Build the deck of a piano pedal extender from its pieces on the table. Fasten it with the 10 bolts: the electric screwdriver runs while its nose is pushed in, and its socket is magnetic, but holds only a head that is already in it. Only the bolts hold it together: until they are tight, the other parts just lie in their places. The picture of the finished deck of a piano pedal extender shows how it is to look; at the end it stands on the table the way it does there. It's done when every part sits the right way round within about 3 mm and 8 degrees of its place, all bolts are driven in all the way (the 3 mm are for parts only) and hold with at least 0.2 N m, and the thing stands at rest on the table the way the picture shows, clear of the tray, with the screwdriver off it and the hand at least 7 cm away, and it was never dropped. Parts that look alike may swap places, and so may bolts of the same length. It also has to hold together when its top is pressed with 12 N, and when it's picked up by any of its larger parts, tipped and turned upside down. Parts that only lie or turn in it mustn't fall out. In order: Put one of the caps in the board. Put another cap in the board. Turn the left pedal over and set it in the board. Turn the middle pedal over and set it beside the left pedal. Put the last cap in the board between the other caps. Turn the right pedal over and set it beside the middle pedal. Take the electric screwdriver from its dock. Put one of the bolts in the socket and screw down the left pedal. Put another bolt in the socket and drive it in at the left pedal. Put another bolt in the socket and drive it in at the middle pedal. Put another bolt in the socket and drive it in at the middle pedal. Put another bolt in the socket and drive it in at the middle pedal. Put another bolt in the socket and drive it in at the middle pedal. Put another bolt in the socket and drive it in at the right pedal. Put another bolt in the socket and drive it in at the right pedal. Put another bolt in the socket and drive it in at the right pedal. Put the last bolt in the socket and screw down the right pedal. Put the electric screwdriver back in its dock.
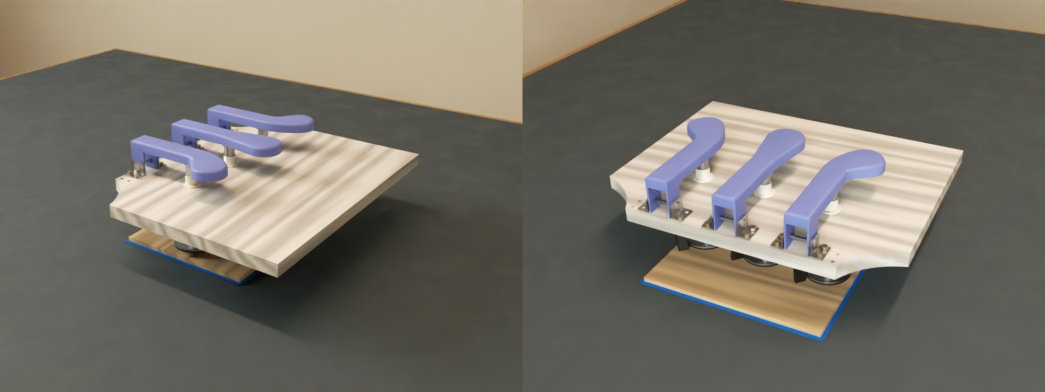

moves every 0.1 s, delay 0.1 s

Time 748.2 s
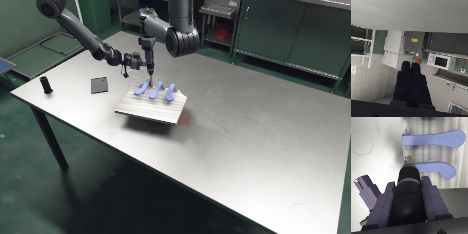C542 R466662533497600500484500401036e504596450 L469685559592531524475500597001e367595532

hold
R499500500
hold
hold
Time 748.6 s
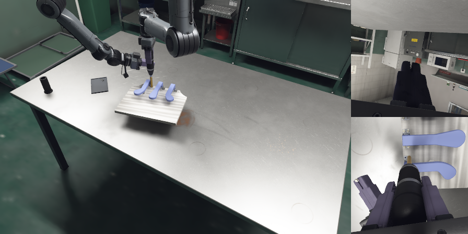C542 R466662533498600500484500401036e504596450 L469685559592531524475500597001e367595532

hold
hold
hold
hold
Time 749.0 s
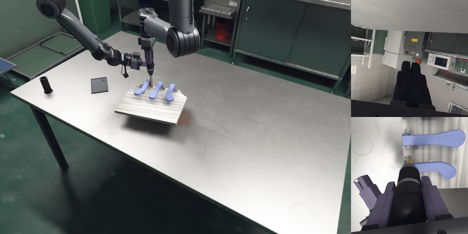C542 R466662533498600500485500401036e504596450 L469685559592531524475500597001e367595532

hold
hold
hold
hold
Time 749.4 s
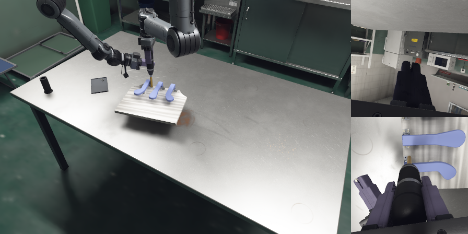C542 R466662533498600500484500401036e504596450 L469685559592531524475500597001e367595532

hold
hold
hold
hold
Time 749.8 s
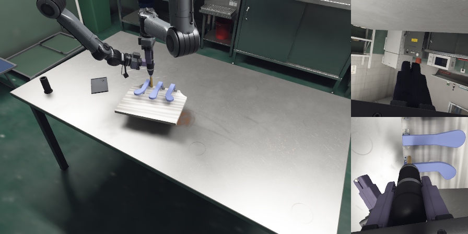C542 R466662533498600500484500401036e505596451 L469685559592531524475500597001e367595532

hold
hold
hold
hold
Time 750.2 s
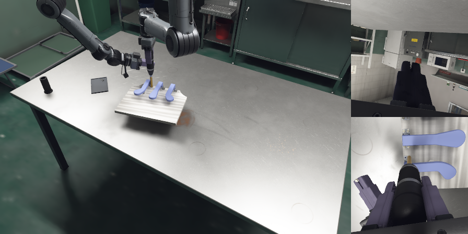C542 R466662533498600500485500401036e505596451 L469685559592531524475500597001e367595532

hold
hold
hold
hold
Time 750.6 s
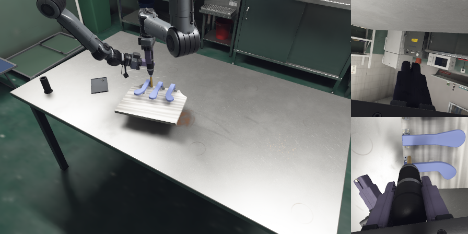C542 R466662533498600500485500401036e505596451 L469685559592531524475500597001e367595532

hold
hold
hold
hold
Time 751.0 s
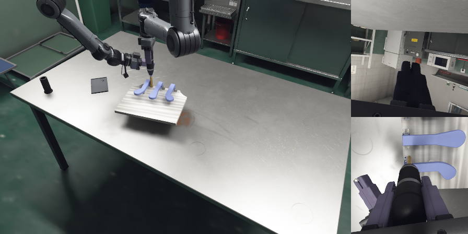C542 R466662533498600500485500401036e505596451 L469685559592531524475500597001e367595532

hold
hold
hold
hold
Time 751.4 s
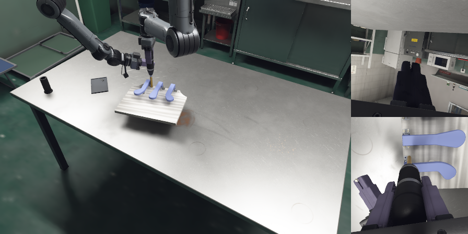C542 R466662533498600500484500401036e504596450 L469685559592531524475500597001e367595532

hold
hold
hold
hold
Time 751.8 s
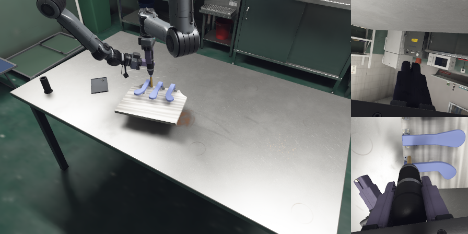C542 R466662533498600500484500401036e504596450 L469685559592531524475500597001e367595532

hold
hold
hold
hold
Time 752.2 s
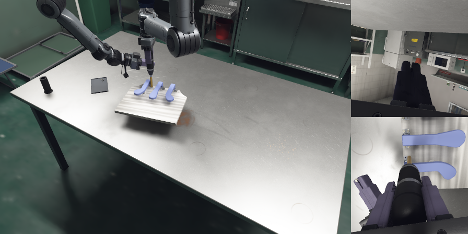C542 R466662533498600500484500401036e504596450 L469685559592531524475500597001e367595532

hold
hold
hold
hold
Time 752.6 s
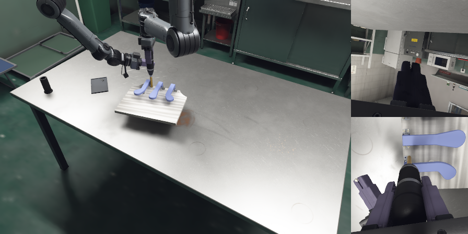C542 R466662533498600500484500401036e504596451 L469685559592531524475500597001e367595532

hold
hold
hold
hold
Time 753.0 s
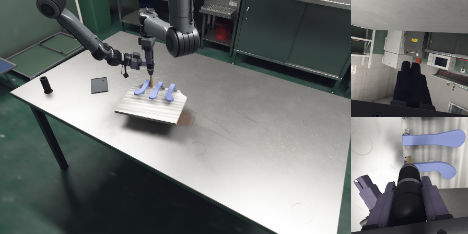C542 R466662533498600500485500401036e505596451 L469685559592531524475500597001e367595532

hold
hold
hold
hold
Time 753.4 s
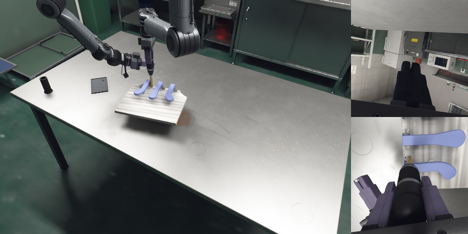C542 R466662533498600500485500401036e504596450 L469685559592531524475500597001e367595532

hold
hold
hold
hold
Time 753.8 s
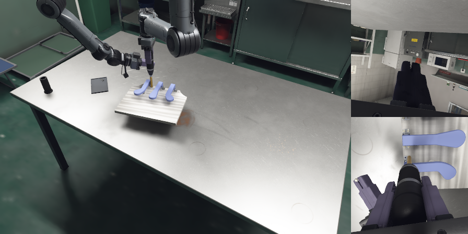C542 R466662533498600500484500401036e504596450 L469685559592531524475500597001e367595532

hold
R500496501
R500483500
R500468501
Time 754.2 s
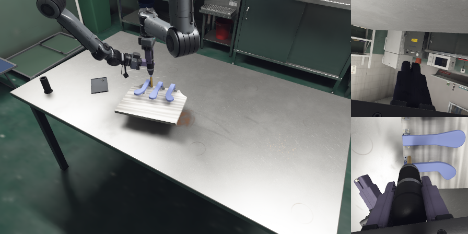C542 R466660533497600500484500401036e504596450 L469685559592531524475500597001e367595532

R504461506e514500510
R506461512500499500500
R511465523500497500500
R515471532500495500500
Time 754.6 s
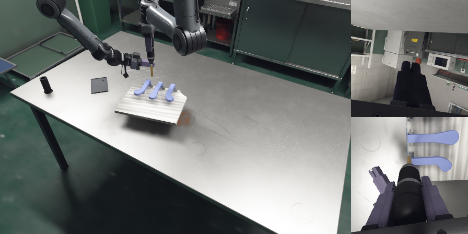C542 R468644536498600501486500401036e510596454 L469685558592531524475500597001e367595532

R515475536500495500500
R510481534500496500500
R499492528
R491500519
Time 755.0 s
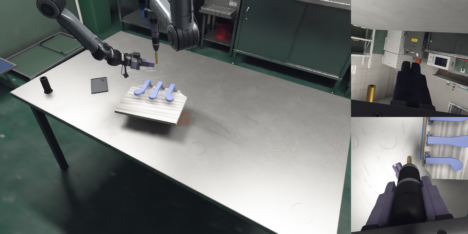C542 R472635552497600500492500400036e504598468 L469685559592530524475500597001e367595532

R493501509
hold
R500499500
hold
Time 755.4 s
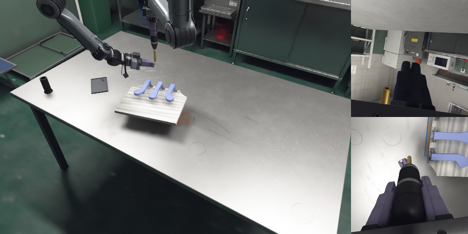C542 R471636555498600500492500400036e503598470 L469685558592531524475500597001e367595532

hold
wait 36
R500499501500499500500
R498501508500495500500
R496502516500490500500
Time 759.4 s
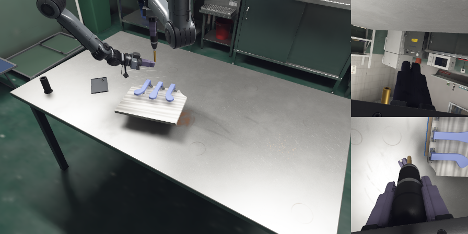C542 R470636555497600500494500400036e502598471 L469685558592531524475500597001e367595532

R496503517500490500500
R497504512500493500500
R499503505
L500499500
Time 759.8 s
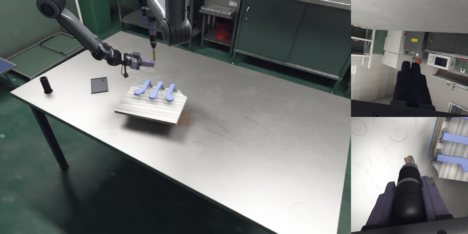C542 R469638561497600500506500400036e499598475 L469685559592531524475500597001e367595532

L500499500
hold
hold
hold
hold
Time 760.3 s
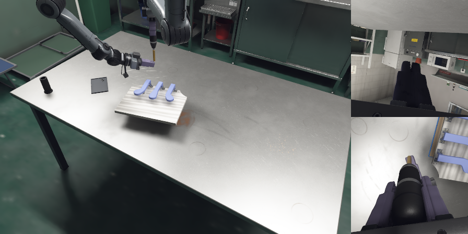C542 R469639561497600500506500400036e499598475 L469685558592531524475500597001e367595532

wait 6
R500500501
hold
hold
R500499500
R500500500
hold
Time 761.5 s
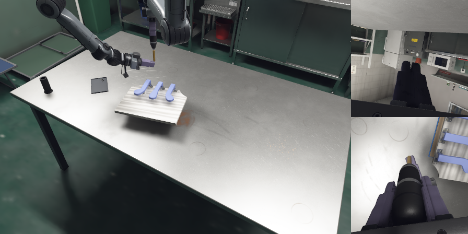C542 R469639561497600500506500400036e498598475 L469685559592531524475500597001e367595532

hold
R500500501
hold
R500500500
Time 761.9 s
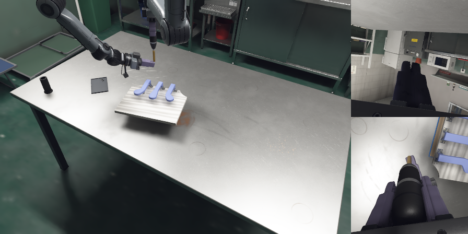C542 R469639561497600499506500400036e498598475 L469685559592531524475500597001e367595532

R500500500
hold
hold
R500500500
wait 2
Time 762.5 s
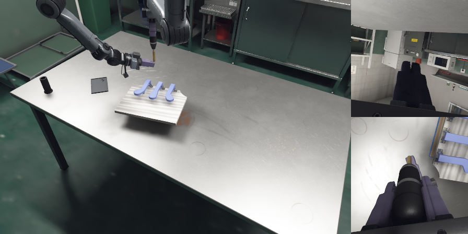C542 R468640561497600500506500400036e498598475 L469685558592531524475500597001e367595532

hold
hold
hold
hold
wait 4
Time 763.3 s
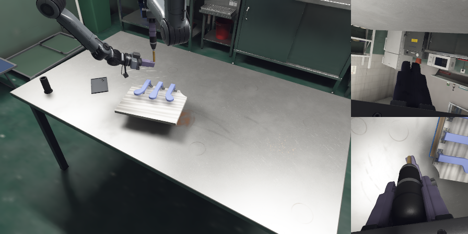C542 R469640561497600500506500400036e498598475 L469685558592531524475500597001e367595532

hold
hold
hold
hold
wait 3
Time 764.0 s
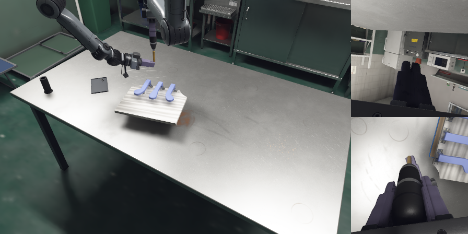C542 R468640561497600500506500400036e498598475 L469685558592531524475500597001e367595532

hold
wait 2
L500500500500500500520
hold
hold
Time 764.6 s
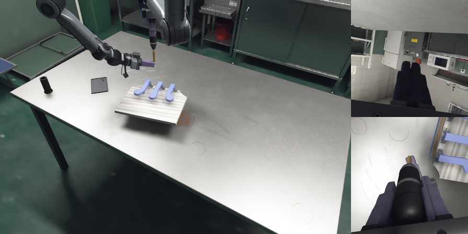C542 R468640561498600500506500400036e498598475 L469685558592531524475500597001e367595532

hold
hold
hold
hold
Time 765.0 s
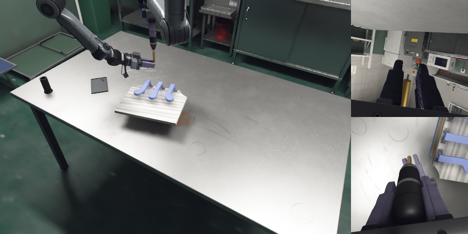C542 R468640561497600500506500400036e498598475 L469685559592531524475500597021e367595533

hold
hold
hold
hold
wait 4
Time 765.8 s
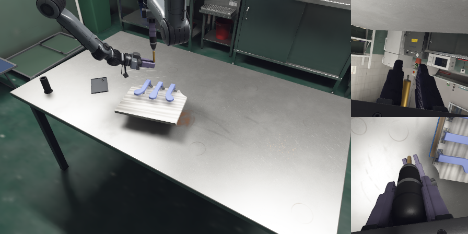C542 R468640561497600500506500400036e498598475 L469685558592531524475500597021e367595532

hold
hold
hold
hold
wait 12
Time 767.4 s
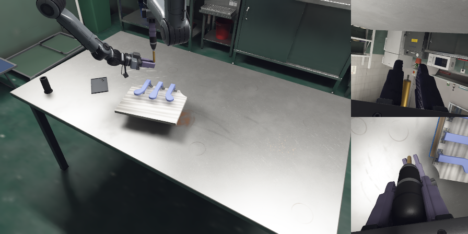C542 R468640561497600500506500400036e498598475 L469685558592531524475500597021e367595532

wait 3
L500500500500500500506
R497497495500501500500 L490502500504502503500
R493495487500504500500 L475504499509504507500
R486500477500507500500e511501486 L465505502518509514500
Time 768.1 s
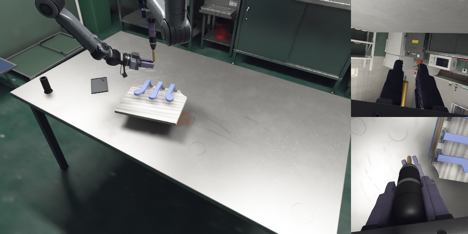C542 R467639558497600500503500400036e499598473 L464686559591534523478492597027e362594534

R482508468500509500500 L463506506528514522500
R481513464500510500500 L464505511533519525500
R481515463500510500500 L463506511533523526500e476478534
R485518471500508500500 L462507511531525526500
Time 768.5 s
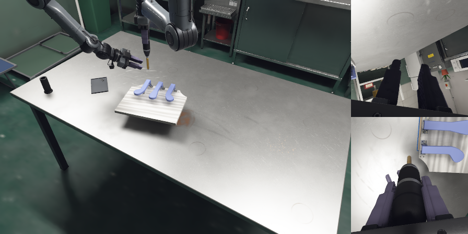C542 R459645543498600501489501401036e505598464 L447689563581555520516447583027e350586546

R491520482500505501500 L462506511529527526500
R496522491 L462506510527530525500
R498521497499501500500 L462506511526532525500
R500514500 L462506511524534524500
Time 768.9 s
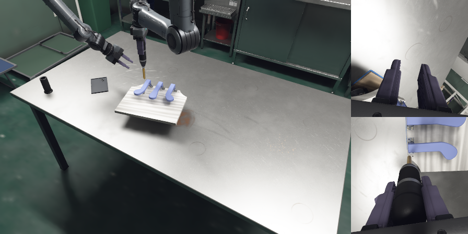C542 R456653538497600501484500401036e505598460 L432691568566574516562435545027e344578556

L462506511521536524500e498478527
L462505511518537523500
L462504511516538522500
L461504510513540522500
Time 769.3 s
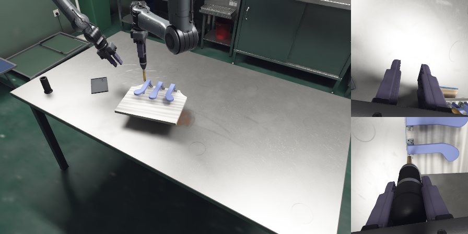C542 R457656538497600501484500401036e503598459 L415692574544589512589458483027e342569567

L461504510510541522500
L461507511508542521500
L462511510505542519500e519491520
L469517508502536516500
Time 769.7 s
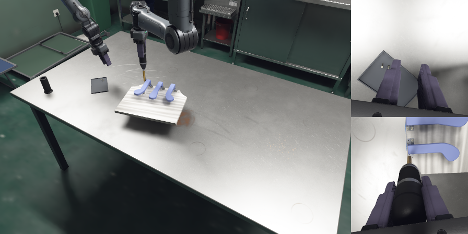C542 R456656538497600500484500401036e503598459 L397695579516599505562494422027e347561578

L478524507501526511500
L488531502500515507500
L495533500
R500499500 L500531500500501501500
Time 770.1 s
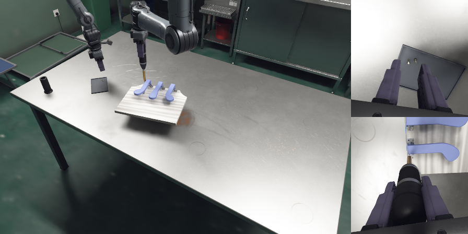C542 R456656538497600500484500401036e503598460 L391706580506600503540500408027e355565578

L500528500500500500500
L501518500
L500507500
hold
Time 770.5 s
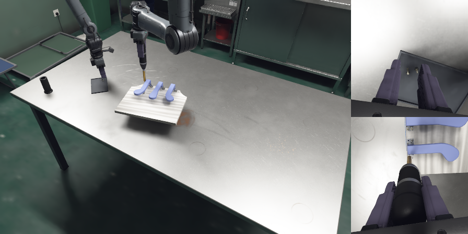C542 R457656538497600500484500401036e503598460 L391716580506600503540500408027e364574573

hold
hold
hold
hold
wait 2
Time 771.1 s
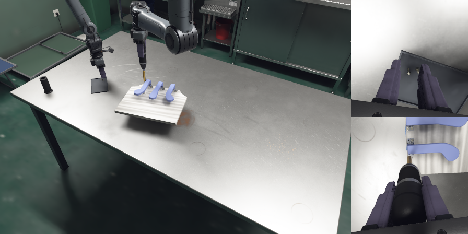C542 R456656538497600500484500401036e503598460 L391716580506600503540500408027e363574573

hold
hold
hold
hold
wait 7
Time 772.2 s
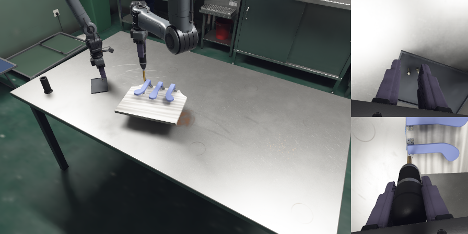C542 R456656538497600500484500401036e503598460 L391716580506600503540500408027e363574573

hold
hold
hold
hold
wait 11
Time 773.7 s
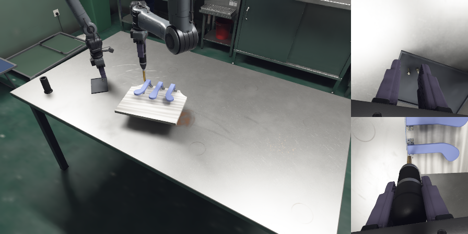C542 R456656538497600500484500401036e503598460 L391716580506600503540500408027e363574573

hold
hold
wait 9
L500500500500500500485
R501502500 L497501498497495504500
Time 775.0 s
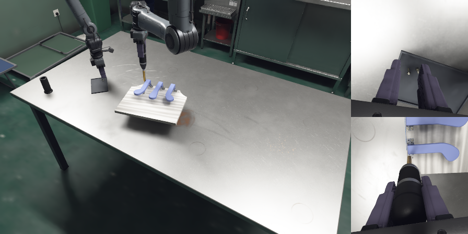C542 R456656538497600500484500401036e503598460 L391716580506600503540500408027e363574573

R501506500 L492503494493487509500
R501506500 L490504492491483513500
R501503500 L488504491491482515500
R501502500 L491505494493485512500
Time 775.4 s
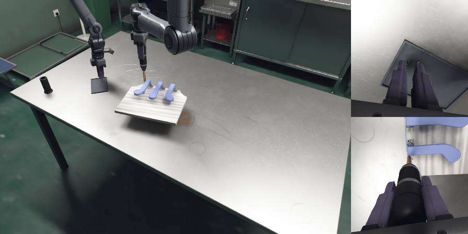C542 R457659538497600500484500401036e502598459 L386718578489599491560499420012e371578571

R501501500 L496507496496492507500
R500501500 L498507498499497503500
R501500500 L499505499
R501500499 L500503501
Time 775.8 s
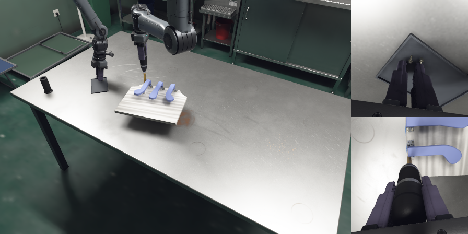C542 R457660538497600500484500401036e502598458 L385720576484598486566500425012e377582567

R500500500 L500502501500500500487
R500500500
R500500501
hold
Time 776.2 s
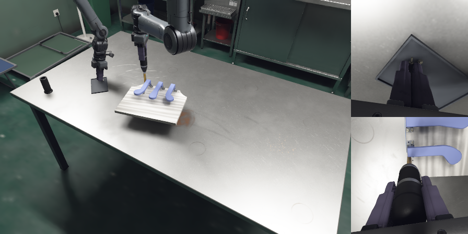C542 R457660538497600500484500401036e502598458 L385720577484598486566500425000e377581567

hold
hold
R500499501
hold
